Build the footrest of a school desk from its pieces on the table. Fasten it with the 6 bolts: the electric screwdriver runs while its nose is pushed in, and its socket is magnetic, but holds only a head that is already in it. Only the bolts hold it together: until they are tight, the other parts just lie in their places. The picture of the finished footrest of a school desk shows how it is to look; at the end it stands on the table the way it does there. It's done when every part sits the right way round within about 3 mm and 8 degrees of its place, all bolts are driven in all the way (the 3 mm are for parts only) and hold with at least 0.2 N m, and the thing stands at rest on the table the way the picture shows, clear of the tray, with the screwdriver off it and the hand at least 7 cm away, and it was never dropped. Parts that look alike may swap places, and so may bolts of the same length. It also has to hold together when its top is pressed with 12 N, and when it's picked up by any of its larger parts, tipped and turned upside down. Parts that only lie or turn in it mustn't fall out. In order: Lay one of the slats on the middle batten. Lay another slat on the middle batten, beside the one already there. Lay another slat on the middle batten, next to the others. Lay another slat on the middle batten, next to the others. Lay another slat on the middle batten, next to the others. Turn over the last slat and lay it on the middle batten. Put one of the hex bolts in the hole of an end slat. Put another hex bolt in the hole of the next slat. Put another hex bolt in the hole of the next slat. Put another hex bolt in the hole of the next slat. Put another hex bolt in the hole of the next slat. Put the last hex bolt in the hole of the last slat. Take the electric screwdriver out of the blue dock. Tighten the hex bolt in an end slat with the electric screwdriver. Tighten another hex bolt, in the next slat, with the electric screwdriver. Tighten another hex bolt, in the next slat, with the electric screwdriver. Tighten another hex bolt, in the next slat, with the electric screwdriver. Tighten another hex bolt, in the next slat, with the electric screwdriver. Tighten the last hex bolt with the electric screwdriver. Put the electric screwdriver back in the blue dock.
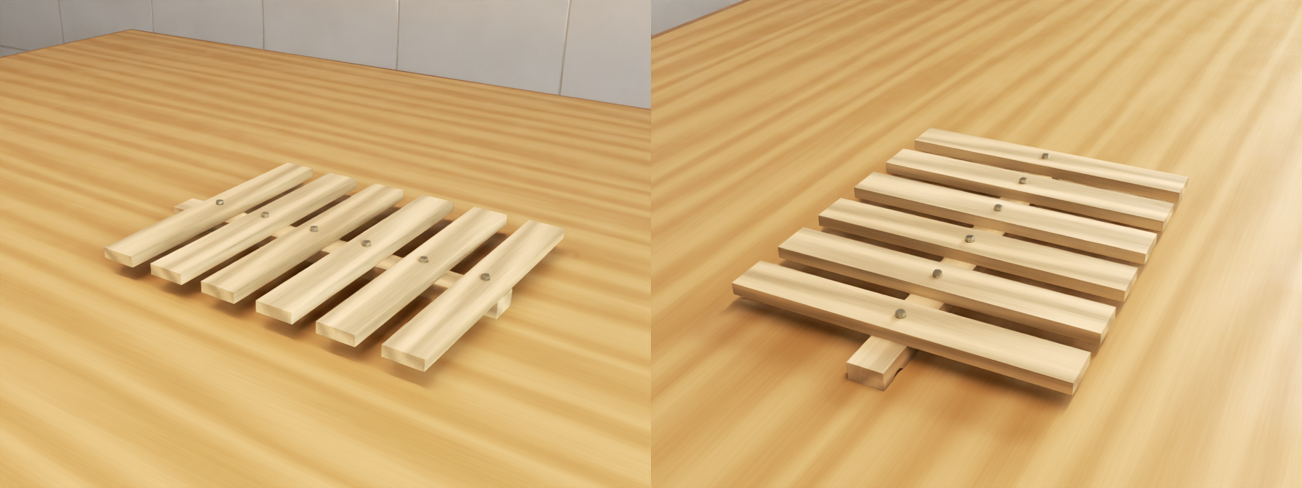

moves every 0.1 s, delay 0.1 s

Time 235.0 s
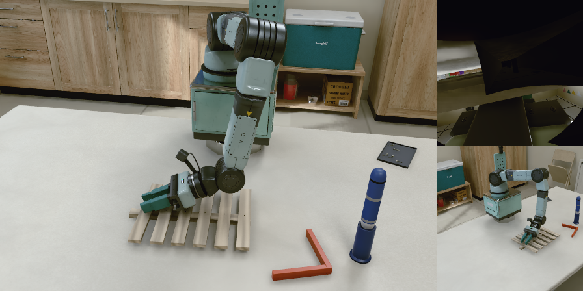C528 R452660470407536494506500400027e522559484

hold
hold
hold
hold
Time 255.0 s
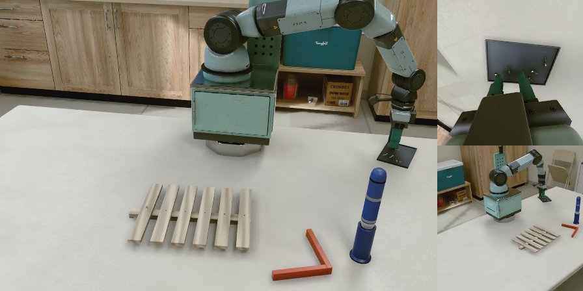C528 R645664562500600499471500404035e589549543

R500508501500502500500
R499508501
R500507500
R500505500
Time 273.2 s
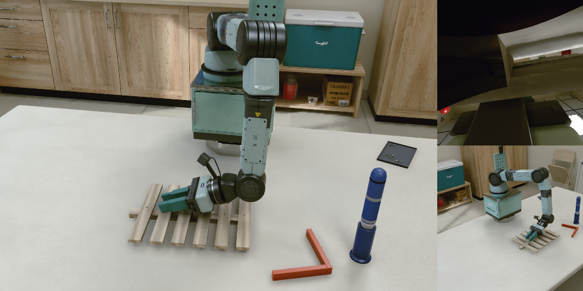C528 R464659469406534509491500400027e522560484

R504491500500501499500
R514488502500501497500
R526487503499502495504
R539490505499502493500
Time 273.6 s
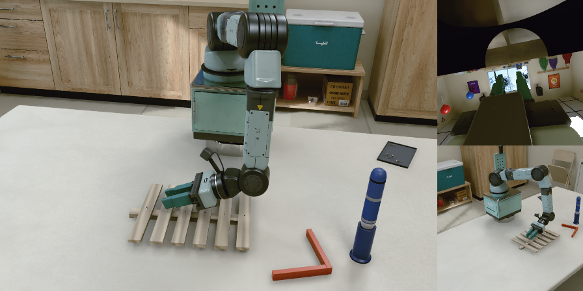C528 R468655470407536509490500401027e523556484

R549493506499503491500
R554496509499504490500
R555497511498504490500e510484507
R557499513498504490500
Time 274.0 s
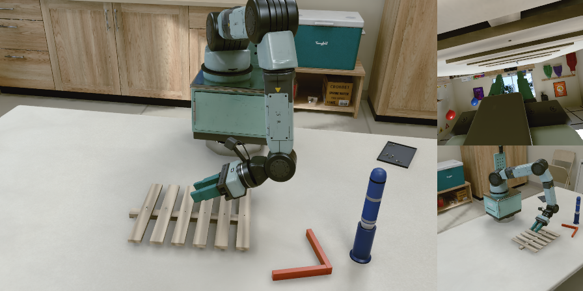C528 R488652472413548513485500401031e527547488

R557499514498504490500
R558499515499504489500
R556499515498504489500
R557499515498504489500
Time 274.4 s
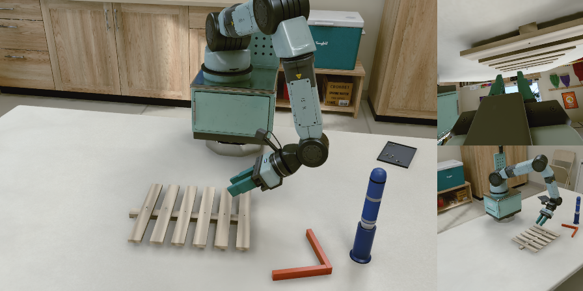C528 R511651478422561515480500402031e533542491

R556500516498504490505
R556500518498504489500
R556500520498504489500
R556500521497504489500e512495508
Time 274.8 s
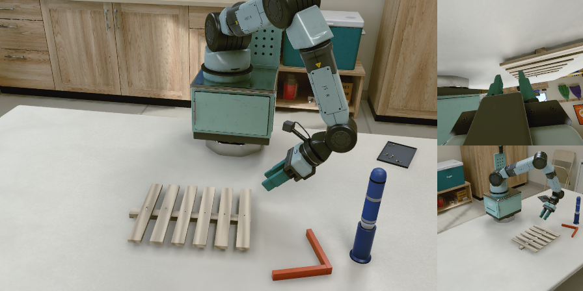C528 R534651485433572517475500403036e539539495

R555501521497504490500
R556502522497504489500
R556502522497504489500
R555502524497504489500
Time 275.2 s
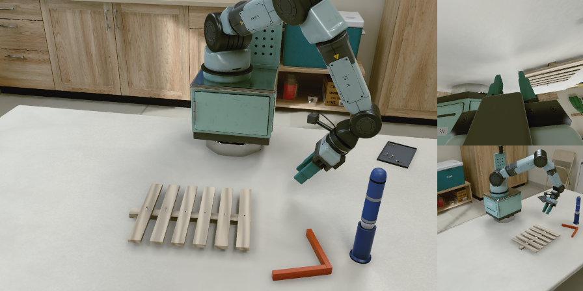C528 R557652494445582517470499405036e544537498

R553503525497504489500
R553504526496504489500
R553504527496504490500
R553505529496504490500
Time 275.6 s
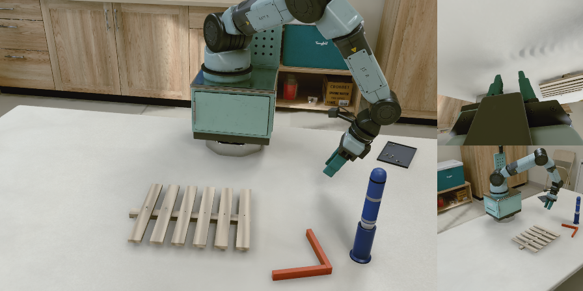C528 R579653504459590515464499407036e552537503

R551505528496504490500e520504513
R553505529496504489500
R552505528496504490500
R551505529496503490500
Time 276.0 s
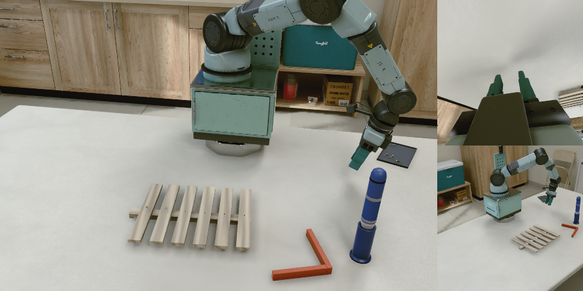C528 R603655517474596511458499409036e564539511

R550505530496503490500
R549505531495504490500
R548506531495504490500
R547507533495503490500
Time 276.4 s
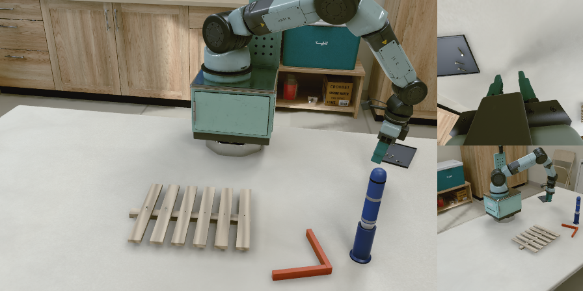C528 R621657528485599507454499411036e572540519

R544509533496503491500
R537510529496503492500
R529511521497502494500
R518509513498501496500
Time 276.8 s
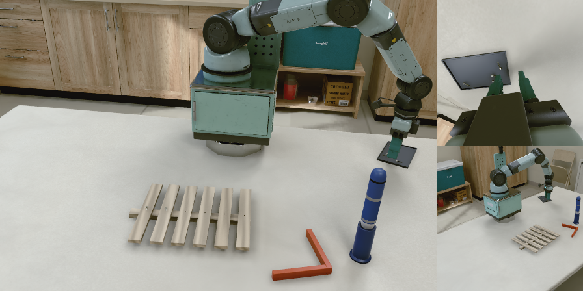C528 R638661540497600501451500413036e581544530

R509507506499501498500
hold
R501501501
hold
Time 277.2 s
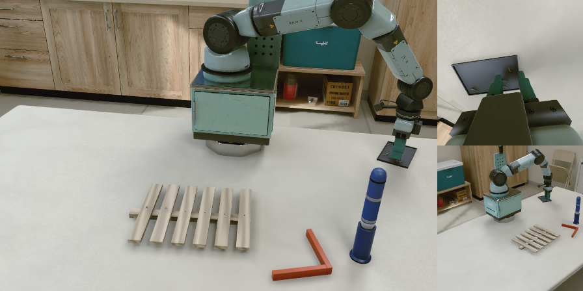C528 R641663543500600500450500414036e585547534

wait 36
R500501500500500500476
R500504500
R499507500
R499508501
